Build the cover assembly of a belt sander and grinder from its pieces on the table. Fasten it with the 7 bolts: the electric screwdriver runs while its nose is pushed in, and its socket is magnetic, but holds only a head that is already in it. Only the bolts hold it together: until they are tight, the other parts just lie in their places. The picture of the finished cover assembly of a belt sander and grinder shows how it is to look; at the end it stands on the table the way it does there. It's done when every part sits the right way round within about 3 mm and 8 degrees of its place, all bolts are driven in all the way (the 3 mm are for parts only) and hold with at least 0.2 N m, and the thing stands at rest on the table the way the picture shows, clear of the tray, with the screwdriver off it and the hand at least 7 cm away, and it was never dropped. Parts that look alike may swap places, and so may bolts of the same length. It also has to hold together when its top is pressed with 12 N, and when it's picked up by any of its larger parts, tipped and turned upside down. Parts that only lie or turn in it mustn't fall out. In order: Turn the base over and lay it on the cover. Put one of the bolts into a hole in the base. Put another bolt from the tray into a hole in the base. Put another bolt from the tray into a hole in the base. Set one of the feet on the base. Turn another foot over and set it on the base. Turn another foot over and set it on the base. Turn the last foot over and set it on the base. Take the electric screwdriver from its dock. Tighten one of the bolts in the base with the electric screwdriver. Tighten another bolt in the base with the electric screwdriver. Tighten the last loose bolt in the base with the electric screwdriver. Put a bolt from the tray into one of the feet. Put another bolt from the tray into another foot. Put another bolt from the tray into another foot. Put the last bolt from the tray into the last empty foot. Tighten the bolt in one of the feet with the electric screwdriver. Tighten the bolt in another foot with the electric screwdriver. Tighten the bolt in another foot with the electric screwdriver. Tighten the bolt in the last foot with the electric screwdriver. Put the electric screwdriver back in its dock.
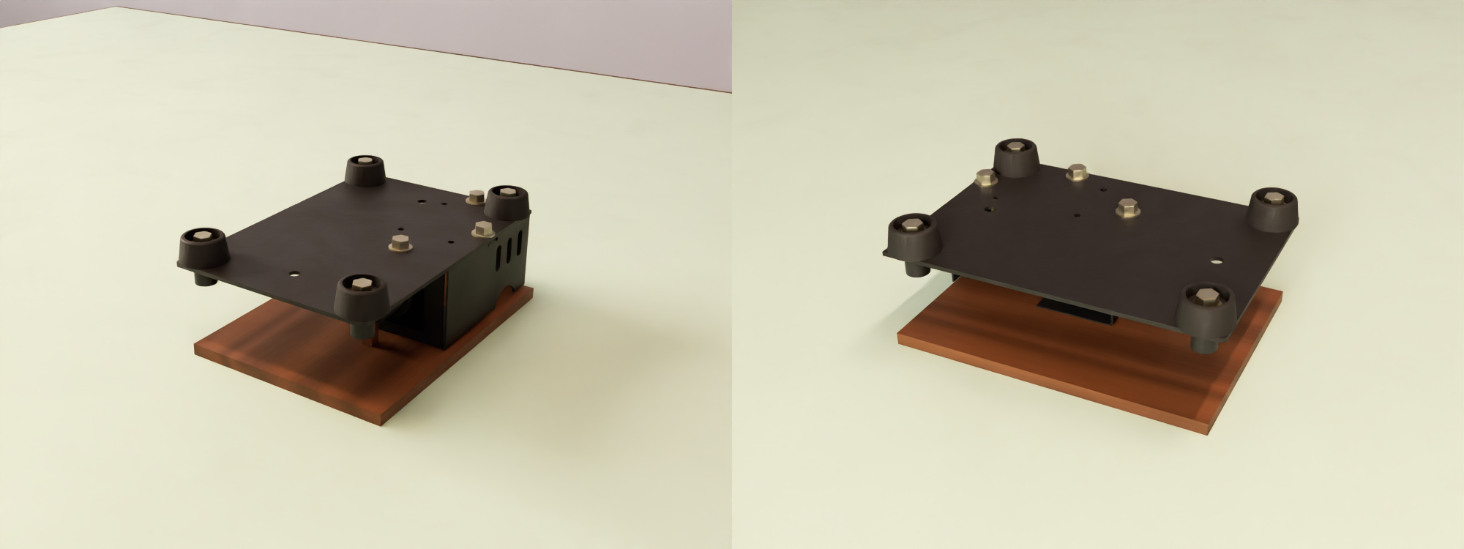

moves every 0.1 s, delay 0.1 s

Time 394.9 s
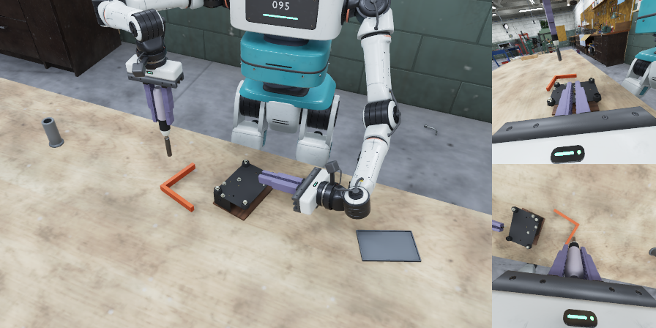C544 R443675474500600500405500532029e404625536 L508706453417519553554500584008e592681486

L507499515
L511500522
L513501526
L511503523
L507504516
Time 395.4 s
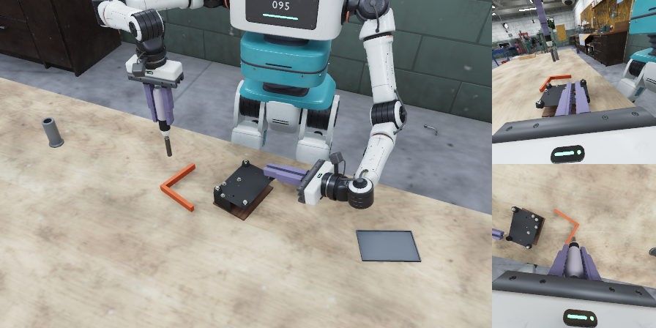C544 R443675474500600500405500532029e404625536 L512706460417520553554500584008e600687494

L503505508
L501506503
L501504500
L501503500
L500502500
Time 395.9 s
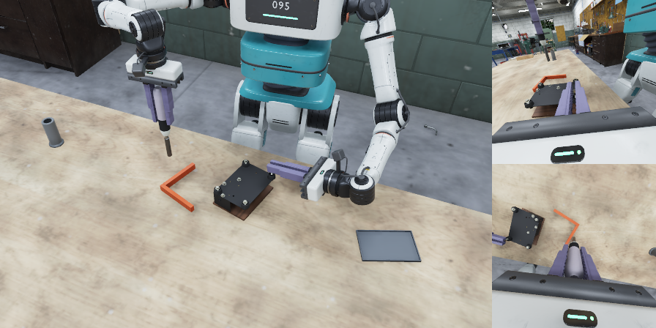C544 R443675474500600500405500532029e404625536 L514708466417519553554500584008e603689497

L500502500
L500502499
L500502500
L500502500
L500503500
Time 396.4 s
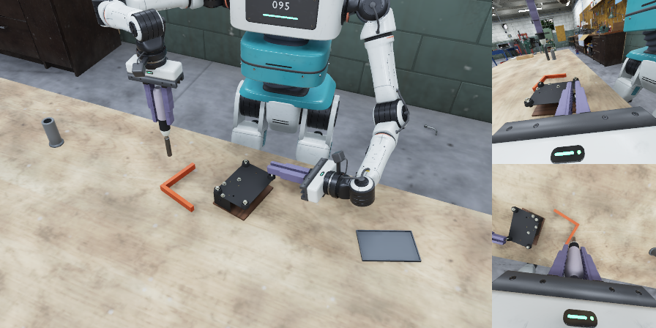C544 R443675475500600500405500532029e404625536 L514709466417519553554500584008e603689497

hold
hold
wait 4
L499503501
L499502501
L498502502
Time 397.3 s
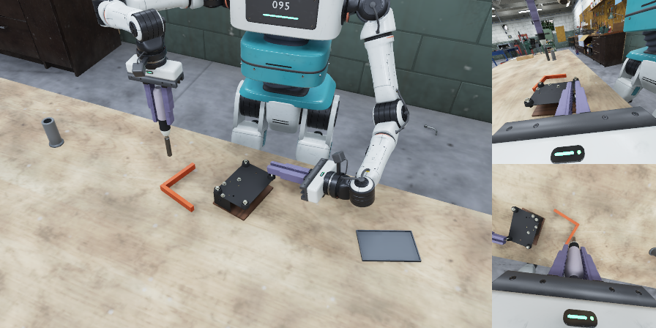C544 R443675475500600500405500532029e404625536 L514709466417519553554500584008e603689497

hold
L498502502
L498503501
hold
hold
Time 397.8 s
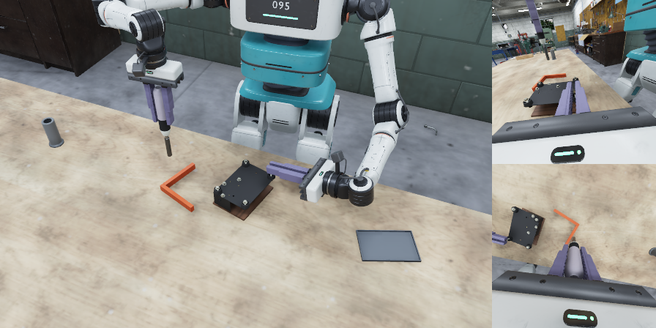C544 R443675475500600500405500532029e404625536 L514710466418519553554500584008e602689498

hold
hold
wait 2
L501502500
L502504500
L501505500
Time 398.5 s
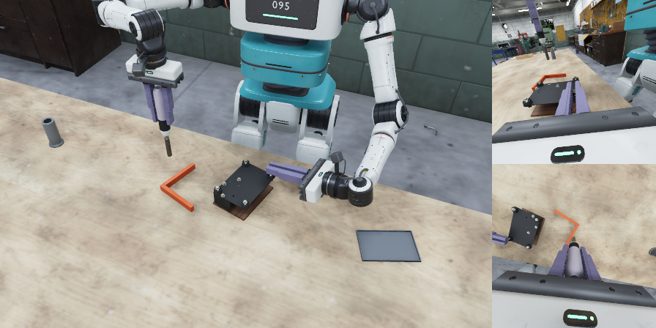C544 R443675474500600500405500532029e404625536 L514711466417519553554500584008e602689498

L500504500
L500502500
hold
hold
hold
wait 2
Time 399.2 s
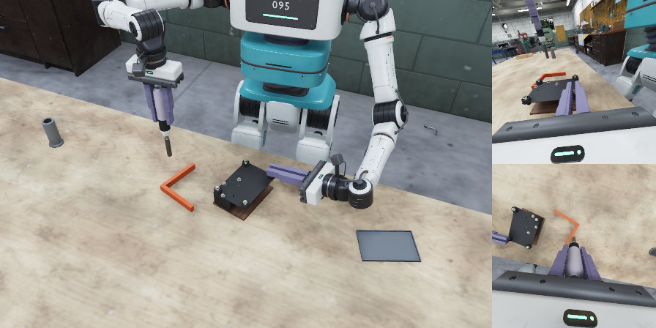C544 R443675474500600500405500532029e404625536 L514712466417519553554500584008e602689498

hold
hold
hold
hold
hold
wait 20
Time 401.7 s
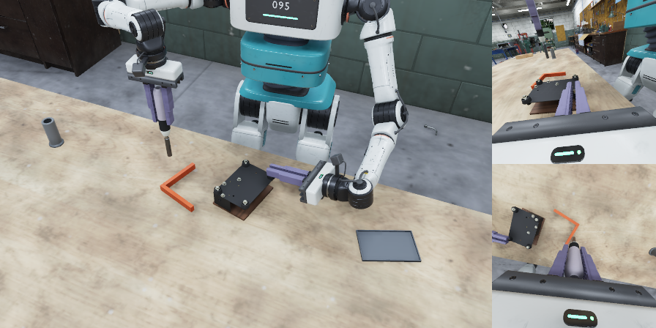C544 R443675474500600500405500532029e404625536 L514712466417519553554500584008e602689498

hold
hold
hold
hold
hold
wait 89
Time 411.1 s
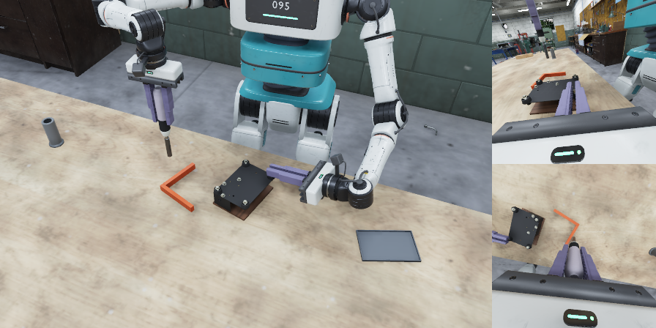C544 R443675474500600500405500532029e404625536 L514712466417519553554500584008e602689498

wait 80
L500500500500500500514
L500500500500500500506
hold
hold
hold
hold
L501497500
L502491499
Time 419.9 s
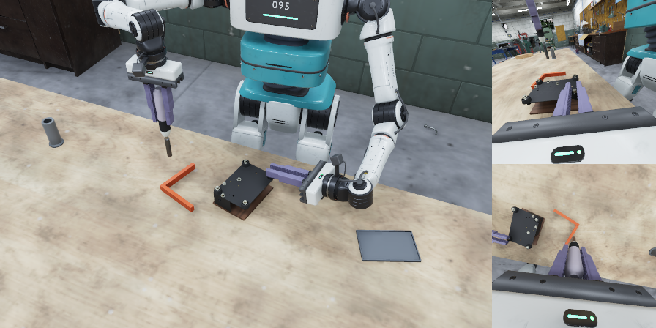C544 R443675474500600500405500532029e404625536 L514712466417519553554500584014e602689498

L499485496499500499486
L491483491497500496500
L481486486495500492500e487491484
L472491480492500488500
L469498478491500486500
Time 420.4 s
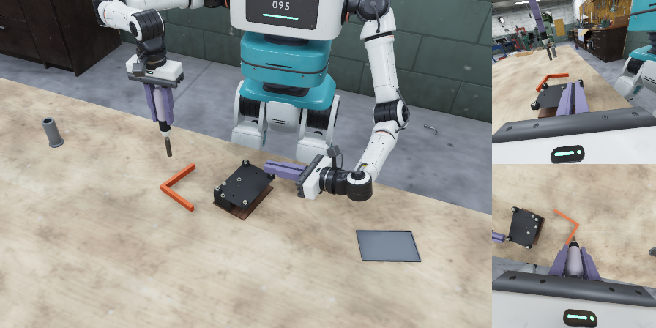C544 R443675475500600500405500532029e404625536 L510706463419527552554500584000e600686494

L471506480492500488500
L479511487494500492500
L489513494497499496500
L496510499
L499505501
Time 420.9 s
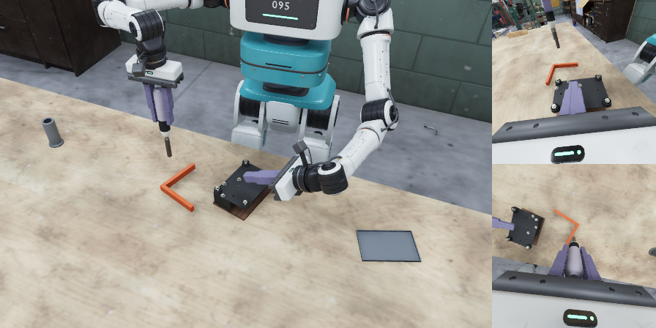C544 R443675474500600500405500532029e404625536 L498709454426547548555500584000e589679484

hold
hold
hold
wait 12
L498501501
L493503504
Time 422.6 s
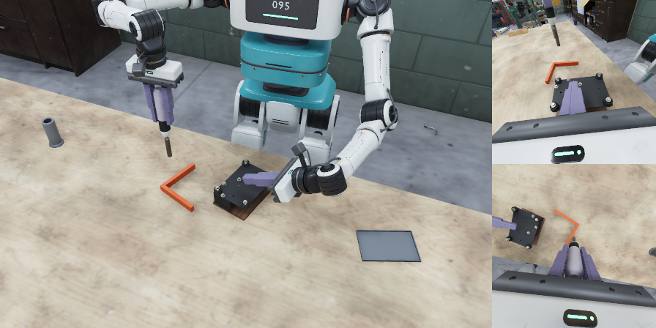C544 R443675474500600500405500532029e404625536 L497710454426547548554500584000e589680485

L491506506
L493510504
L497512502
L499511501
L500509500
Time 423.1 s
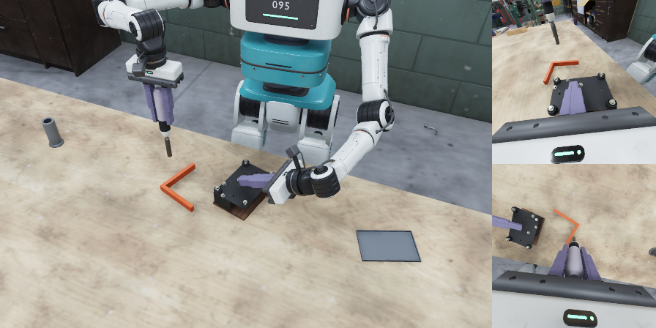C544 R443675474500600500405500532029e404625536 L494714456426547548554500584000e587681486

L500507500
L500505500
L501507500
L501508500
hold
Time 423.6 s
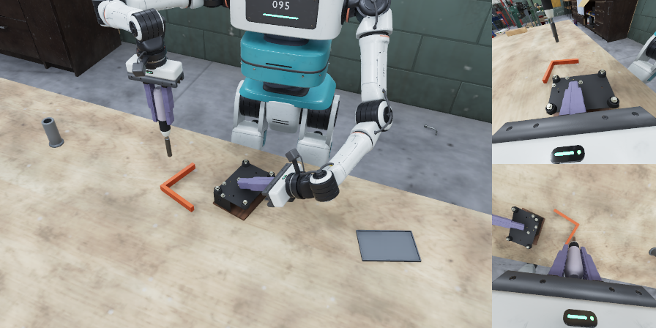C544 R443675475500600500405500532029e404625536 L494716456425546548554501584000e587681486

L502509501
hold
hold
hold
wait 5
R504500497500498500500
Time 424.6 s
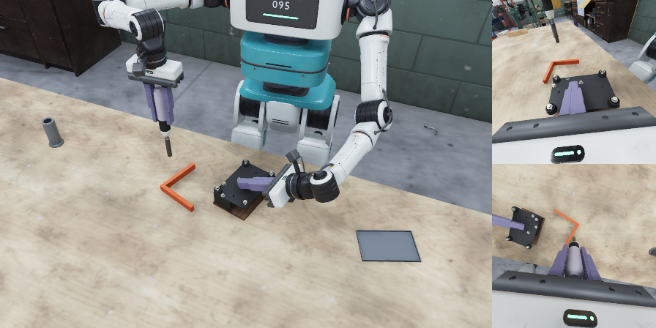C544 R443675475500600500405500532029e404625536 L494716456424545548554501584000e586681486

R510500493500496500500
R518500488500493500500
R527500482500490500500e516495477
R534500479500487500500
R538500477500485500500
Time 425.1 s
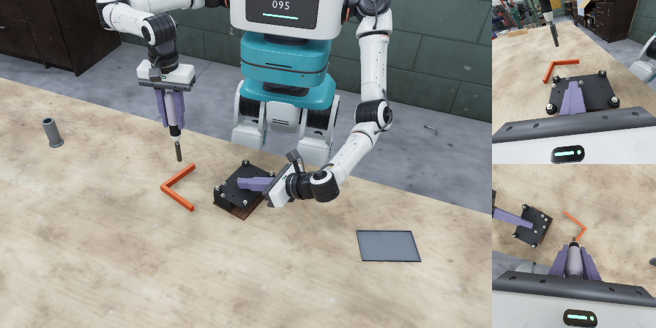C544 R453676469500600501402500519029e409625530 L494716456425545548554501584000e586681486

R539501476500485500500
R539500475499485500500
R539500475499484500500
R539500475499484500500
R540500475500485500500
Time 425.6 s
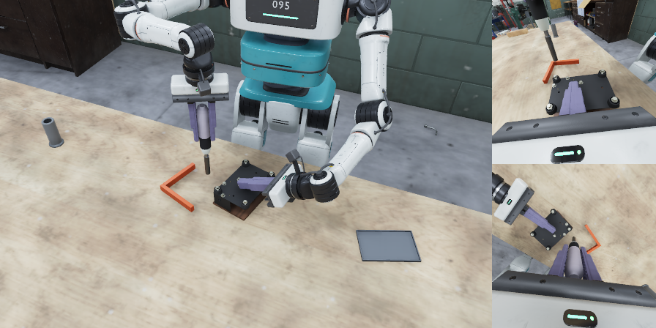C544 R474676456499600501401500490029e425623513 L494716456425545548554501584000e586681486

R541500474500485500500
R537501476499486500500
R531502479499488500500
R521506486499492499500
R510511494499496499500
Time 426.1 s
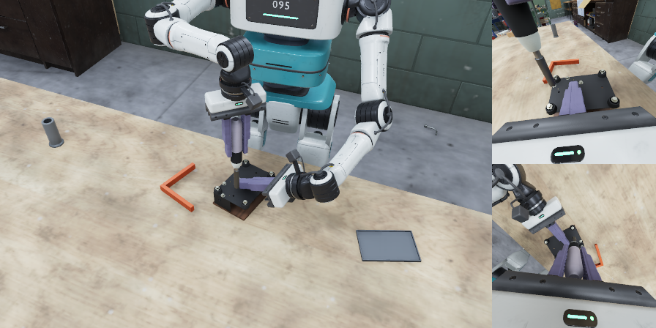C544 R492677445499600501406499466029e447622502 L494716456425545548554501584000e586681486

R502510498
hold
hold
R499500500
hold
hold
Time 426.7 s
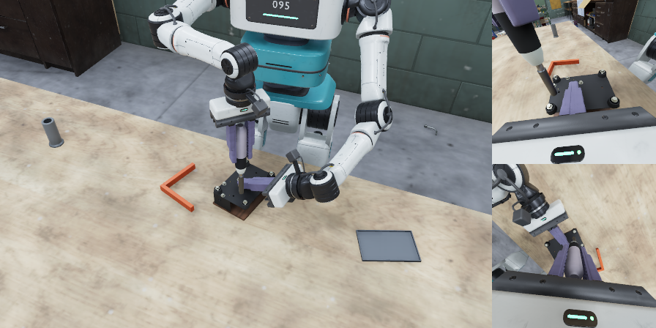C544 R495680443500600500407500463029e449623501 L494716456424545548554501584000e586681486

hold
hold
hold
hold
hold
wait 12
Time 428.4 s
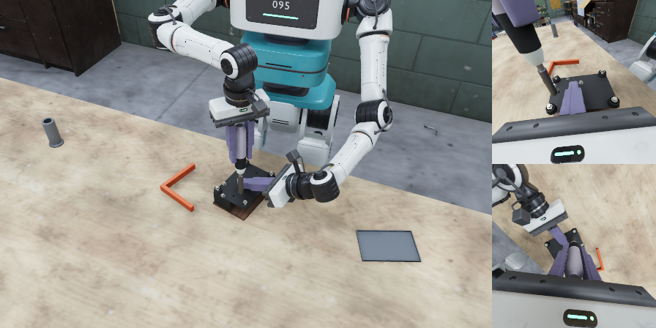C544 R495680443500600500407500463029e448623501 L494716456425545548554501584000e586681486

R502500496
R505502490
R507503487
R506503488
R504503491
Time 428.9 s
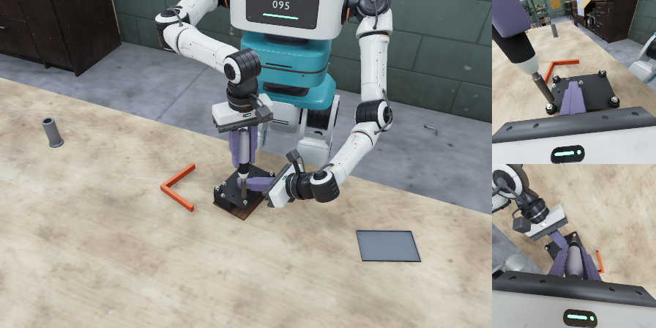C544 R497681439500600501407500463029e453623500 L494716456425545548554501584000e586681486

R502502495500500500500
R500502497
R500502499
R500502499
R499502499
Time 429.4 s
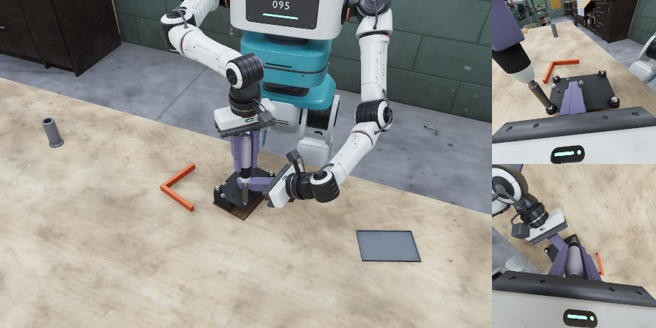C544 R498683437500600501407500463029e456624499 L494716456425545548554501584000e586681486

R500503499
R499504500
R499505500
R499505500
R500505500
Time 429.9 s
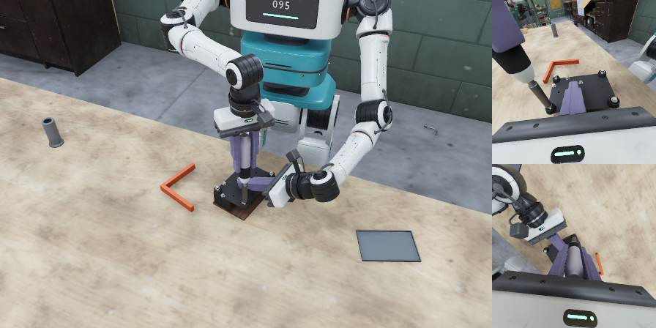C544 R497683438499600500407499463029e456624499 L494716456425545548554501584000e586681486

R500506500
R500506500
R498506500
R499506500
hold
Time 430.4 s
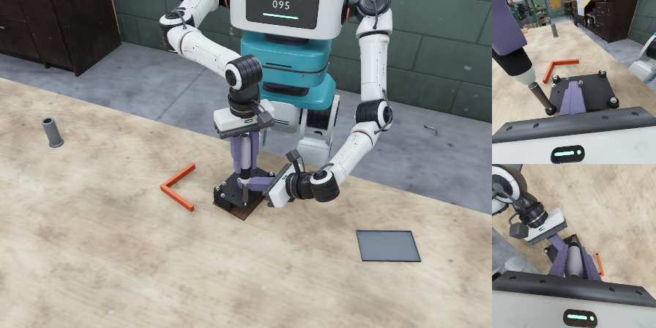C544 R497684438500600500407500463029e456624499 L494716456425545548554501584000e586681486

R499506499
hold
hold
hold
R499506500
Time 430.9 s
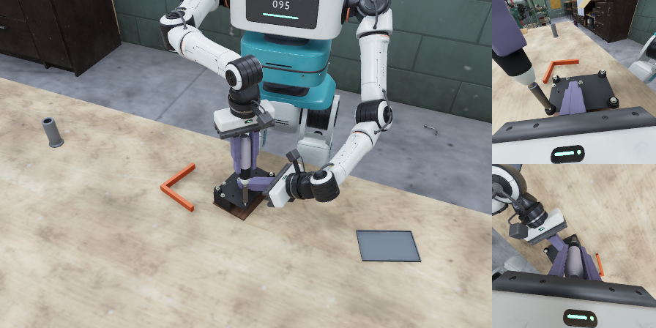C544 R497684438500600500407500463029e456624499 L494716456425545548554501584000e586681486

hold
hold
hold
R499505500
R500500500
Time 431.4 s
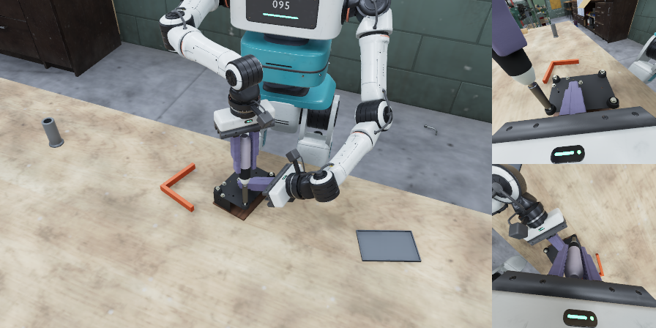C544 R497684438500600500407500463029e456624499 L494716456425545548554501584000e586681486

R499495499
R499491499
R499487500
R497487507
R494492514499500500500
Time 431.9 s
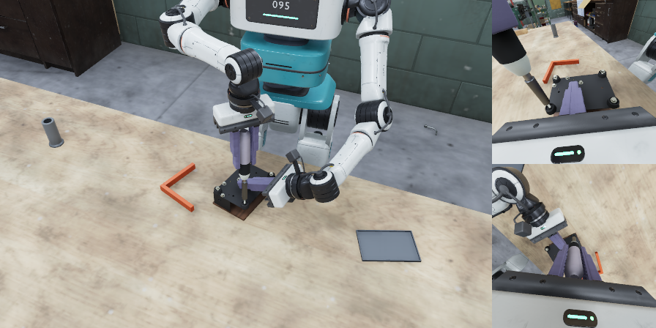C544 R497679438500600501407500463029e456622499 L494716456425545548554501584000e586681486

R492497516
R493499515500500500500
R496500509
R498500503
hold
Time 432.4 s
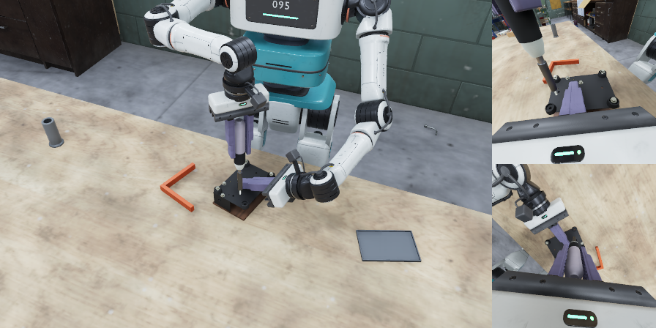C544 R494678445499600499407499463029e446622502 L494716456425545548554501584000e586681486

R500500500
hold
hold
hold
hold
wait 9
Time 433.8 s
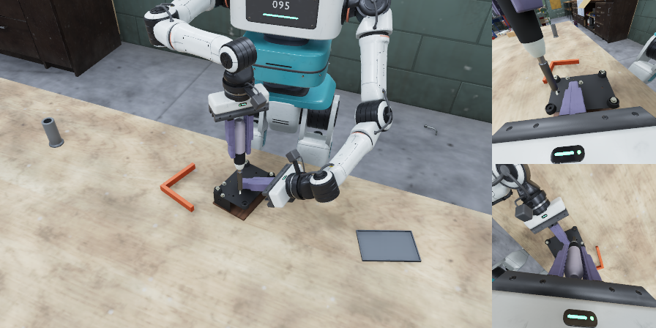C544 R494678445499600499407499463029e446622502 L494716456425545548554501584000e586681486

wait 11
R504501496
R508503492
R512506489
R514507487
R512507489
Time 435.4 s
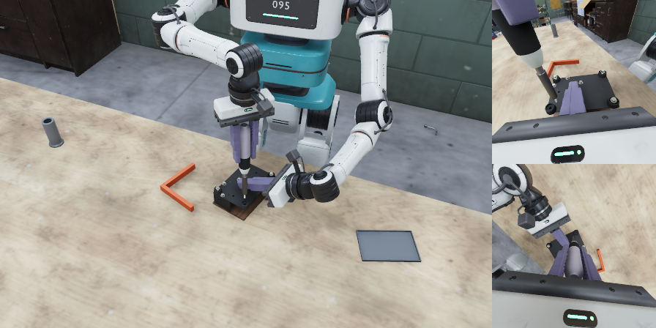C544 R498680442499600500407499463029e451623501 L494716456425545548554501584000e586681486

R509506491
R504506494
R501507497
R499505499
R498501500
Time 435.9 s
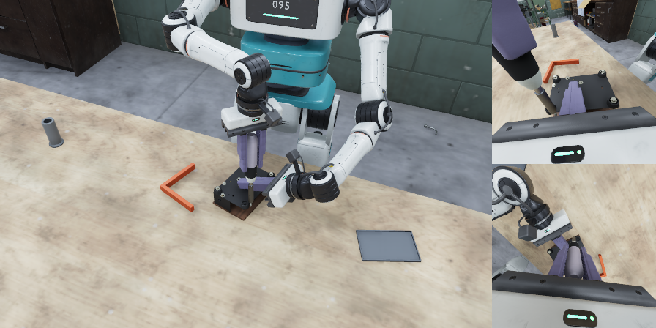C544 R501684439499600499407499463029e457624499 L494716456425545548554501584000e586681486

R497499499
R497499499
R498499499
R498500499
R498500499
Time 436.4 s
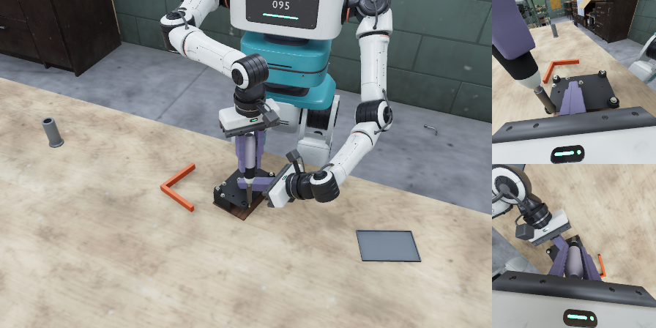C544 R500684438500600499407499463029e456624499 L494716456425545548554501584000e586681486

hold
hold
hold
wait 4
R500497500
R500492500
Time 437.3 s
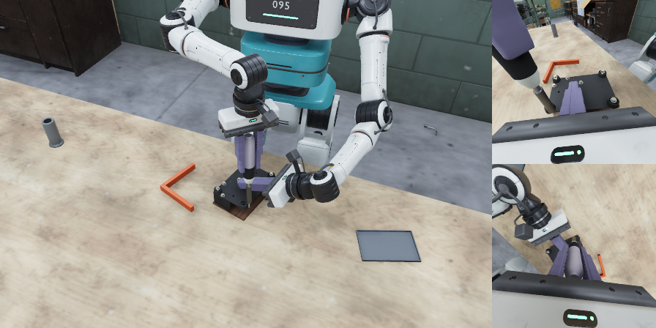C544 R500684438500600499407499463029e456624499 L494716456425545548554501584000e586681486

R498488503
R492489509
R487491514
R486493514501500500500
R491495511
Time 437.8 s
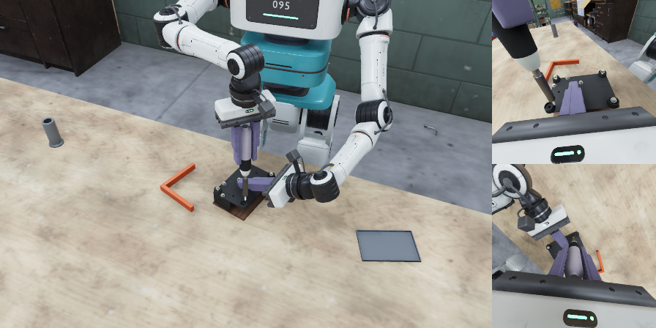C544 R497679442499600499407499463029e451622501 L494716456425545548554501584000e586681486

R496498505
hold
hold
hold
hold
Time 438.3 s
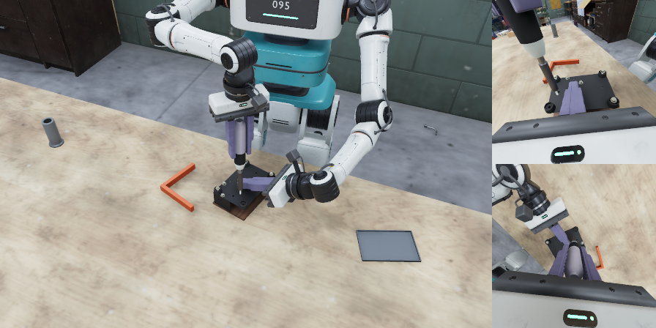C544 R494678445499600500407499463029e447622502 L494716456425545548554501584000e586681486

hold
hold
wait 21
R501500499
R505502494
R509504489
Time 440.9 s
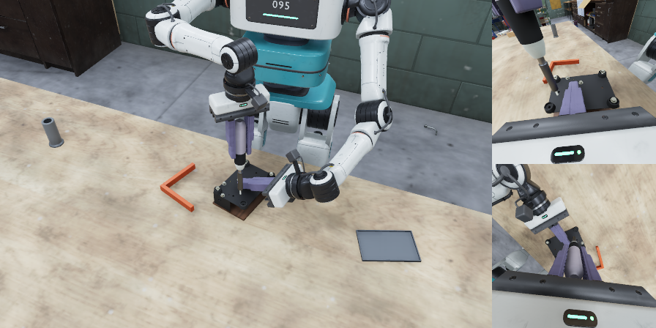C544 R494678445499600500407499463029e447622502 L494716456425545548554501584000e586681486

R511505487
R511505486
R510505486
R508506488
R505507493
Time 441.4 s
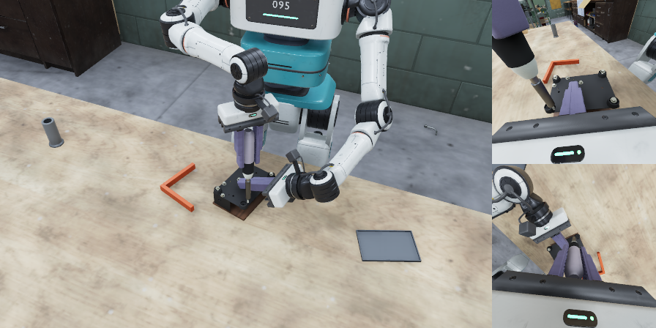C544 R500681438499600500407500463029e457622499 L494716456425545548554501584000e586681486

R501507497
R498505499
R498502500
R498500500
R497499500
